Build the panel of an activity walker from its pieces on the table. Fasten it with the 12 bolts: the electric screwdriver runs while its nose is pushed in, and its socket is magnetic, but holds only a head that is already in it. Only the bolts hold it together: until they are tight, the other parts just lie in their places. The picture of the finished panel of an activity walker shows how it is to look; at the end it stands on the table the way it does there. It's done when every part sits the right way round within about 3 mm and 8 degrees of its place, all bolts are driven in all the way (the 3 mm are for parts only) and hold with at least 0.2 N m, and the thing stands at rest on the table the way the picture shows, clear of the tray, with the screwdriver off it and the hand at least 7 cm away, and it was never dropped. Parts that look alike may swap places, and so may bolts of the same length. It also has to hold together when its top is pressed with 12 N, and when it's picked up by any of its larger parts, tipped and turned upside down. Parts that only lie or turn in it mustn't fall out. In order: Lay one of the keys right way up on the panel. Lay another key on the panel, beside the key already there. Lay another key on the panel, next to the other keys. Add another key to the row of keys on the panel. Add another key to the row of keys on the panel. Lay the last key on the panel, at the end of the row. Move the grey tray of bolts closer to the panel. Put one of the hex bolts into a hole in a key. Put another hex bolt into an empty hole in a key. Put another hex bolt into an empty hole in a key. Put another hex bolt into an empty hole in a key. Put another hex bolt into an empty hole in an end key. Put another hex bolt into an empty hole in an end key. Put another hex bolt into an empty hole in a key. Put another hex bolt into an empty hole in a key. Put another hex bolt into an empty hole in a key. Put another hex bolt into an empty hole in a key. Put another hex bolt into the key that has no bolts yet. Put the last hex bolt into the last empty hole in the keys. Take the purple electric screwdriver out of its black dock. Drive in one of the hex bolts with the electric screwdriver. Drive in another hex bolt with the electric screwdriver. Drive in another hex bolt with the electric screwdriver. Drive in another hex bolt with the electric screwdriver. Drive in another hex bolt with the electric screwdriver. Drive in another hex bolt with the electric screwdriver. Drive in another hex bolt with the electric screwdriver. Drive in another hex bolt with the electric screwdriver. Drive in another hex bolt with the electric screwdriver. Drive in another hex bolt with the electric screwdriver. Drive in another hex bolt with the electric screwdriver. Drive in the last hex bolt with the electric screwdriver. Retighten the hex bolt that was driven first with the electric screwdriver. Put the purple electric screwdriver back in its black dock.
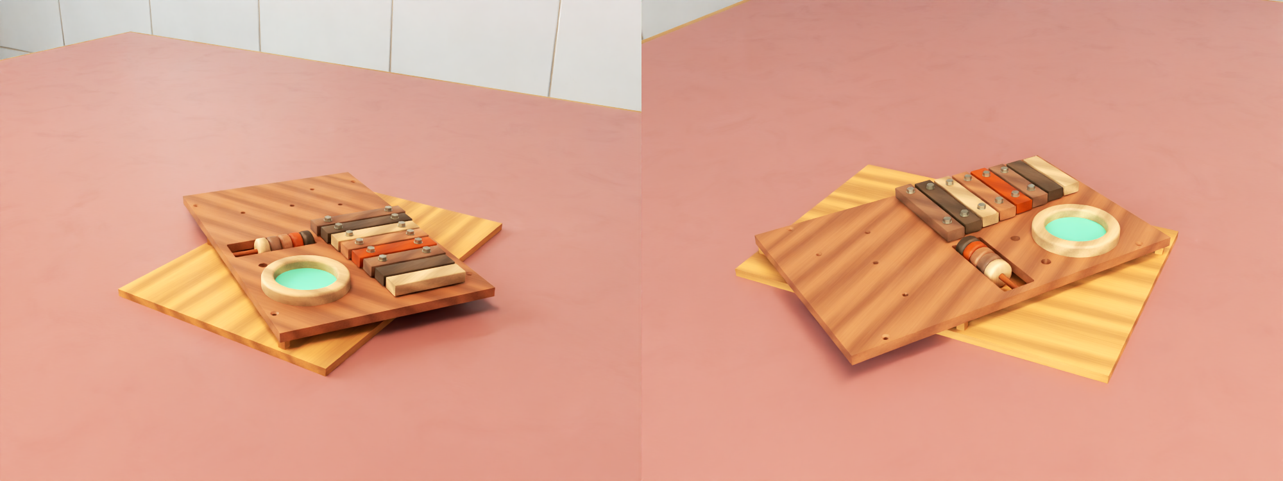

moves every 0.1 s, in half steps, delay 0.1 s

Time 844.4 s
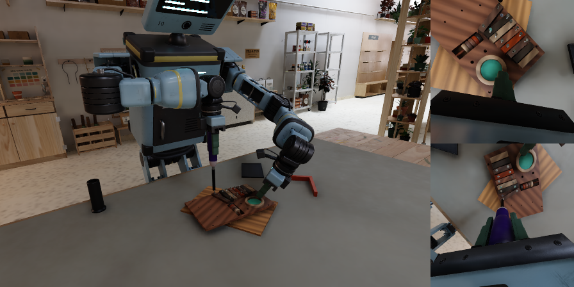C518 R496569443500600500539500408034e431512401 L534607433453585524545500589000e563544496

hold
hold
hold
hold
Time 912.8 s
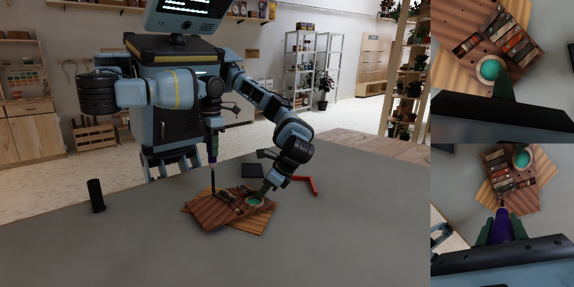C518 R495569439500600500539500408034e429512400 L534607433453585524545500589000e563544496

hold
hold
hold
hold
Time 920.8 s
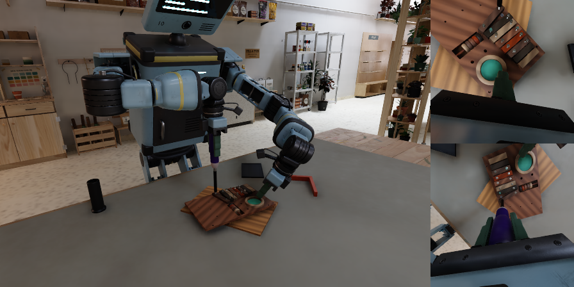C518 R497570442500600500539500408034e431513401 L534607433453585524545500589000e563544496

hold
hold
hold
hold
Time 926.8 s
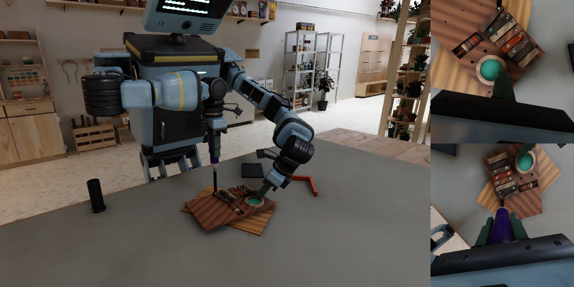C518 R497571442500600500539500408034e431514401 L534607433453585524545500589000e563544496

hold
hold
hold
hold
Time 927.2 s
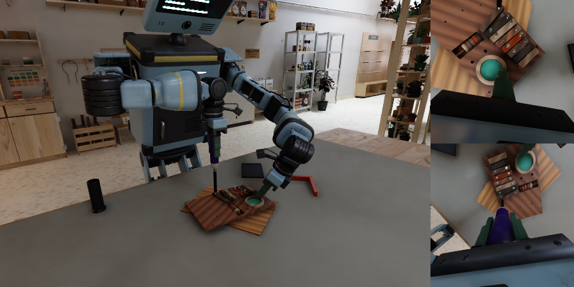C518 R497571442500600500539500408034e431514401 L534607433453585524545500589000e563544496

hold
hold
hold
hold
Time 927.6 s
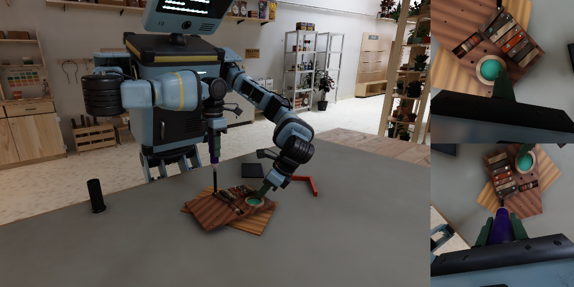C518 R497571442500600500539500408034e431514401 L534607433453585524545500589000e563544496

hold
hold
hold
hold
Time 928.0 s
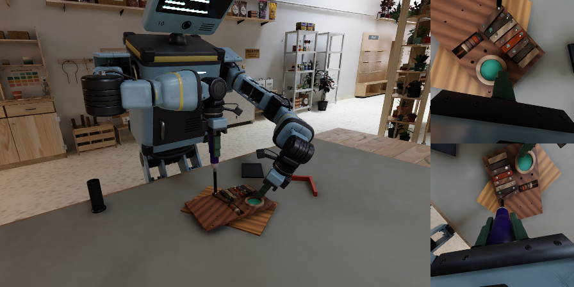C518 R497571442500600500539500408034e431514401 L534607433453585524545500589000e563544496

hold
hold
hold
hold
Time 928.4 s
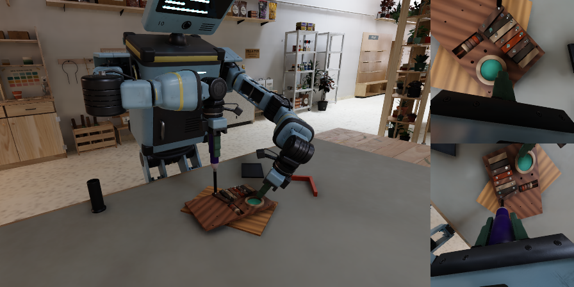C518 R497571442500600500539500408034e431514401 L534607433453585524545500589000e563544496

hold
hold
hold
hold
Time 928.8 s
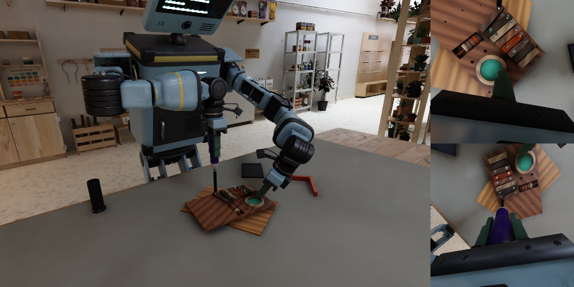C518 R497571442500600500539500408034e431514401 L534607433453585524545500589000e563544496

hold
hold
hold
hold
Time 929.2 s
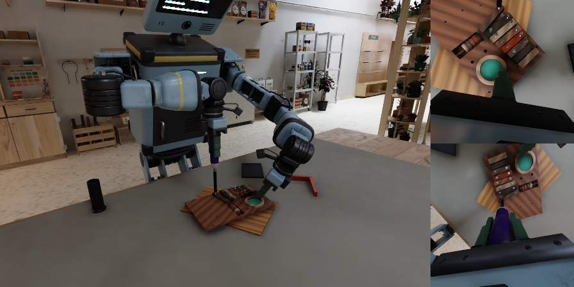C518 R497571442500600500539500408034e431514401 L534607433453585524545500589000e563544496

hold
hold
hold
R500500497
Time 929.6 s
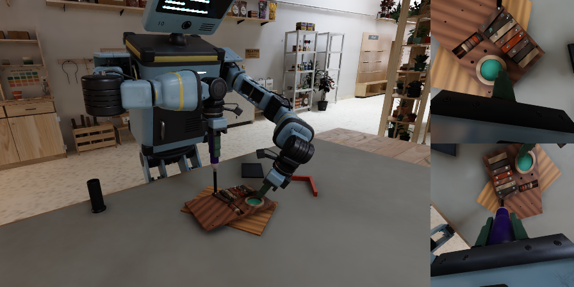C518 R497571442500600500539500408034e431514401 L534607433453585524545500589000e563544496

R502500496
hold
R503498498
hold
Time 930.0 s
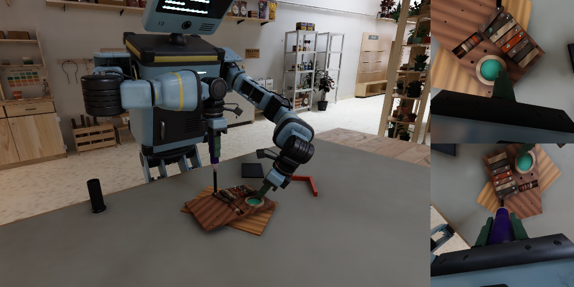C518 R497571441500600500539501408034e431514401 L534607433453585524545500590000e563544496

hold
R502496499
hold
R503496498
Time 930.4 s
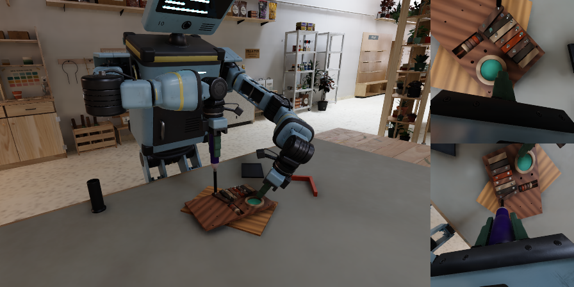C518 R497570441500600500539501408034e431513401 L534607433453585524545500590000e563544496

hold
hold
R503498500
R506498501499500498500
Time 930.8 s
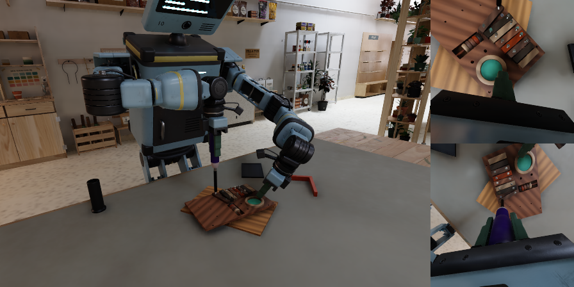C518 R497570441499600501539501408034e432513401 L534607433453585524545500590000e563544496

R506500501
hold
R503500500
hold
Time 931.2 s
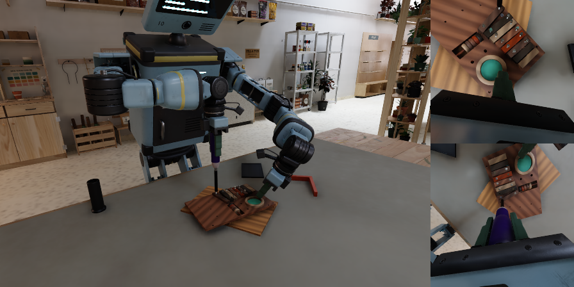C518 R498570442499600500539500408034e432513401 L534607433453585524545500590000e563544496

hold
hold
hold
hold
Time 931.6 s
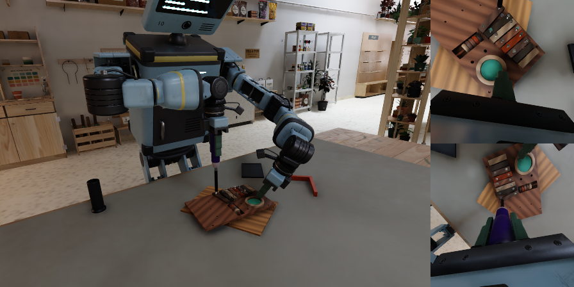C518 R498570442500600500539500408034e432513401 L534607433453585524545500590000e563544496

hold
hold
hold
hold
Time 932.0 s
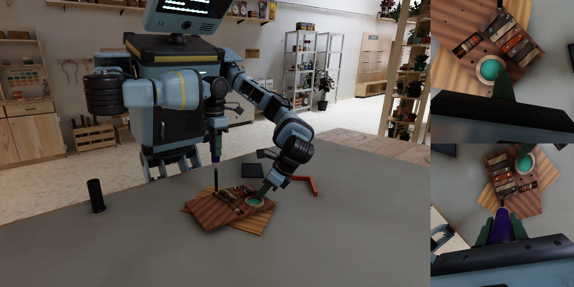C518 R498570442500600500539500408034e432513401 L534607433453585524545500590000e563544496

hold
hold
hold
hold
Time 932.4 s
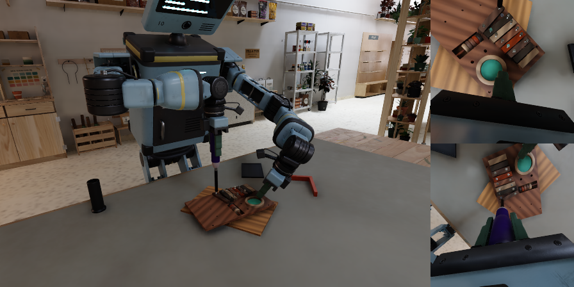C518 R498570442500600500539500408034e432513401 L534607433453585524545500590000e563544496

hold
hold
hold
hold
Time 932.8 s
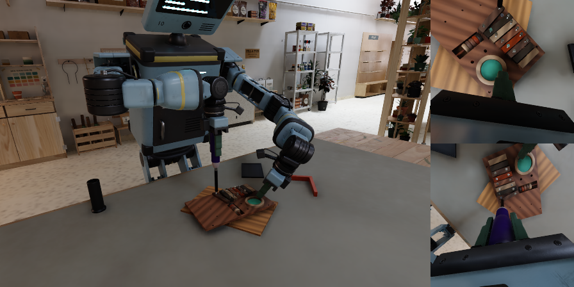C518 R498570442500600500539500408034e432513401 L534607433453585524545500590000e563544496

hold
hold
hold
hold
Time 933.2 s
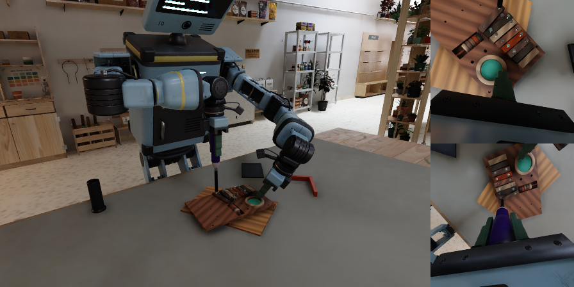C518 R498570442500600500539500408034e432513401 L534607433453585524545500590000e563544496

hold
hold
hold
hold
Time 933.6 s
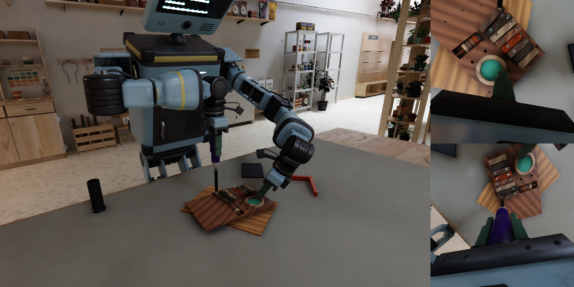C518 R498570442500600500539500408034e432513401 L534607433453585524545500590000e563544496

hold
hold
hold
hold
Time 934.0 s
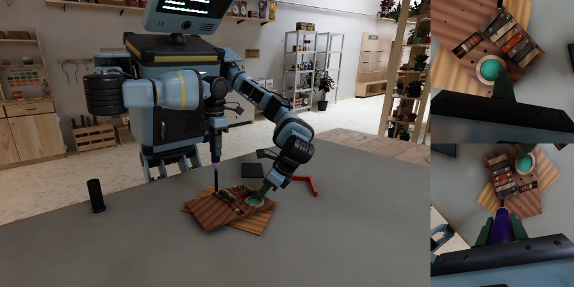C518 R498570442500600500539500408034e432513401 L534607433453585524545500590000e563544496

hold
hold
hold
hold
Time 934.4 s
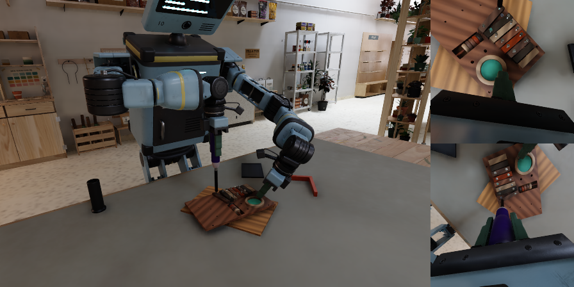C518 R498570442500600500539500408034e432513401 L534607433453585524545500590000e563544496

hold
hold
hold
hold
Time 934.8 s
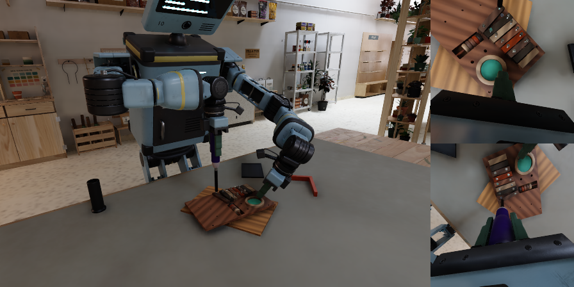C518 R498570442500600500539500408034e432513401 L534607433453585524545500590000e563544496

hold
hold
hold
hold
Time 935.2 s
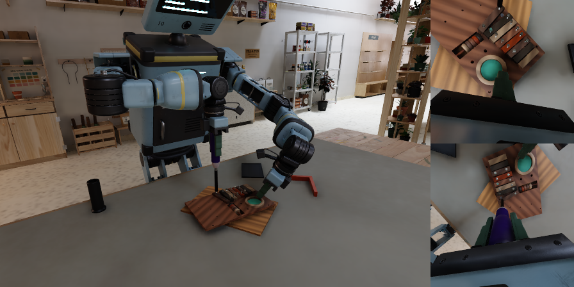C518 R498570442500600500539500408034e432513401 L534607433453585524545500590000e563544496

hold
hold
hold
hold
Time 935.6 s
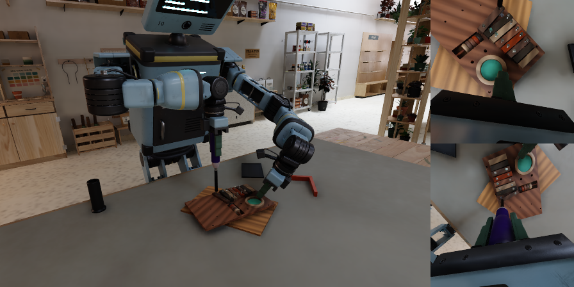C518 R498570442500600500539500408034e432513401 L534607433453585524545500590000e563544496

hold
hold
hold
hold
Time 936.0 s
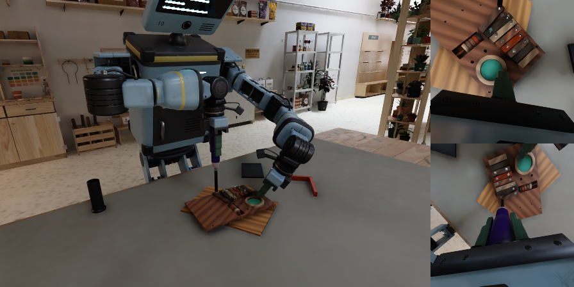C518 R498570442500600500539500408034e432513401 L534607433453585524545500590000e563544496

hold
hold
hold
hold
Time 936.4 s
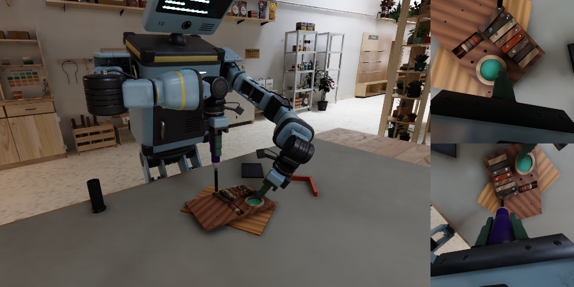C518 R498570442500600500539500408034e432513401 L534607433453585524545500590000e563544496

hold
hold
hold
hold
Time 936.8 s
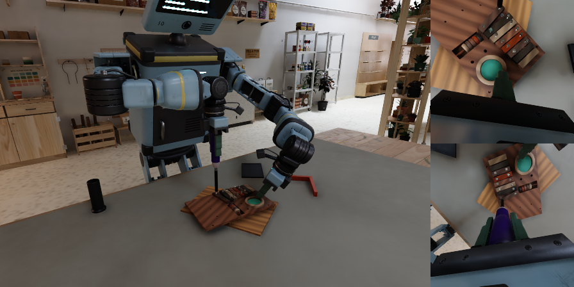C518 R498570442500600500539500408034e432513401 L534607433453585524545500590000e563544496

hold
hold
hold
hold
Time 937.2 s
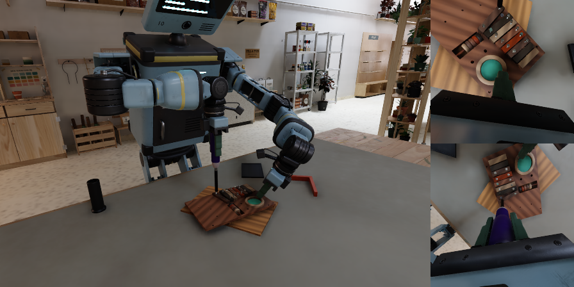C518 R498570442500600500539500408034e432513401 L534607433453585524545500590000e563544496

hold
hold
hold
hold
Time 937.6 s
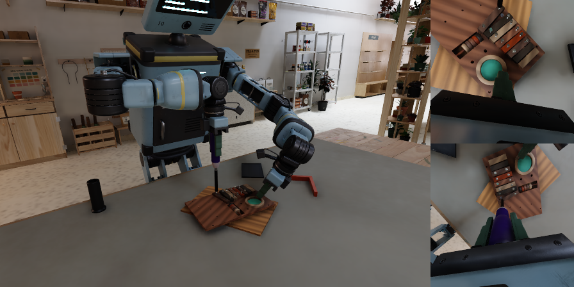C518 R498570442500600500539500408034e432513401 L534607433453585524545500590000e563544496

hold
hold
hold
hold
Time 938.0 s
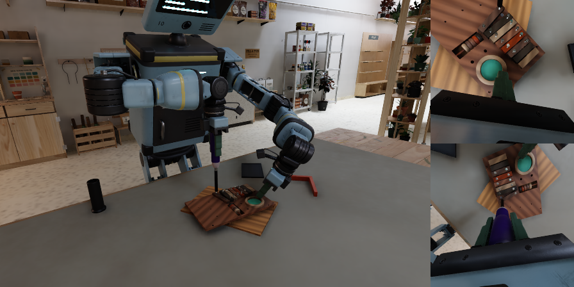C518 R498570442500600500539500408034e432513401 L534607433453585524545500590000e563544496

hold
hold
hold
hold
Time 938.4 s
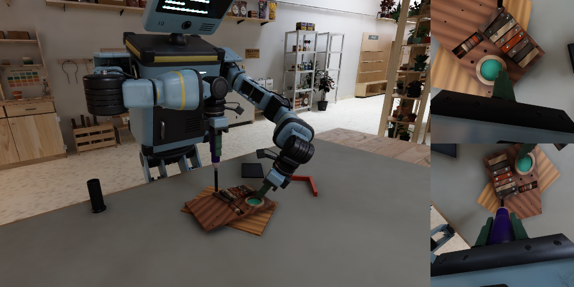C518 R498570442500600500539500408034e432513401 L534607433453585524545500590000e563544496

hold
hold
hold
hold
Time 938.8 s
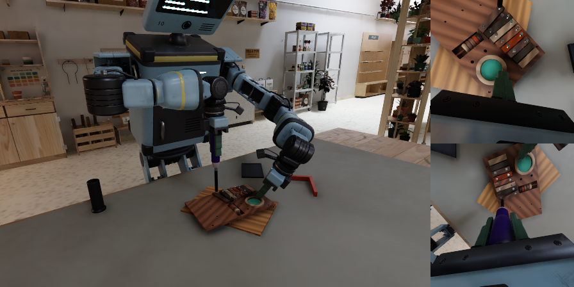C518 R498570442500600500539500408034e432513401 L534607433453585524545500590000e563544496

hold
hold
hold
hold
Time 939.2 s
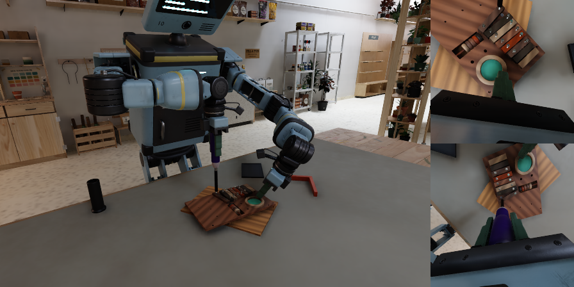C518 R498570442500600500539500408034e432513401 L534607433453585524545500590000e563544496

hold
hold
hold
hold
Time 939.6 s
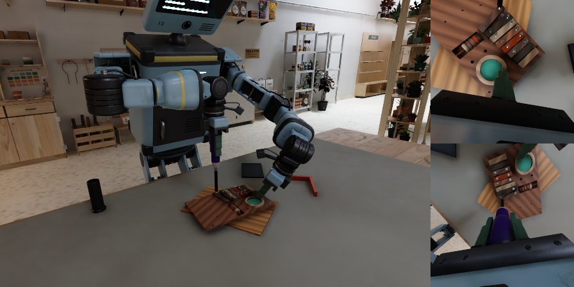C518 R498570442500600500539500408034e432513401 L534607433453585524545500590000e563544496

hold
hold
hold
hold
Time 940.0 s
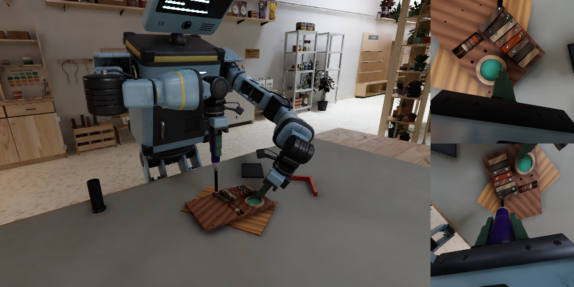C518 R498570442500600500539500408034e432513401 L534607433453585524545500590000e563544496

hold
hold
R499500498
R493500498
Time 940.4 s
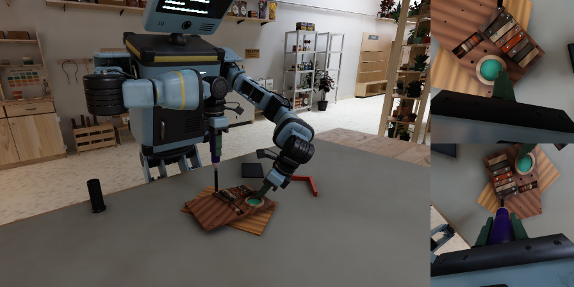C518 R498570442500600500539500408034e432513401 L534607433453585524545500590000e563544496

R493500495502500499500
R498498491504500499500
R503498490507500502500
R504500489507500502500
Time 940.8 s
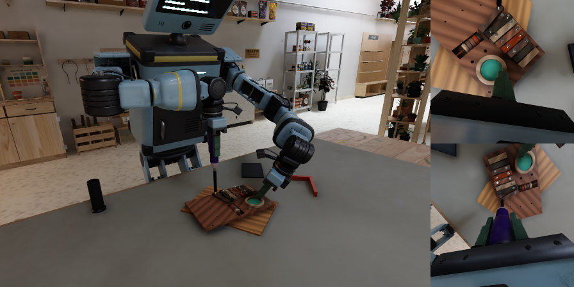C518 R497570441500600502539502408034e430514401 L534607433453585524545500590000e563544496

R503500490507500502500
R503500490507500502500
R504500489507500502500
R504500489507500502500
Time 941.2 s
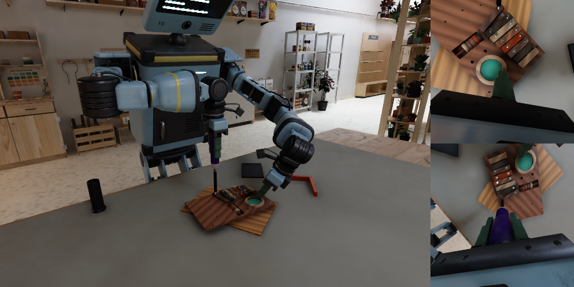C518 R497570439499600507539507408034e429514401 L534607433453585524545500590000e563544496

R503500490507500502500
R503500490507500502500
R504500489507500502500
R504502489507500502500
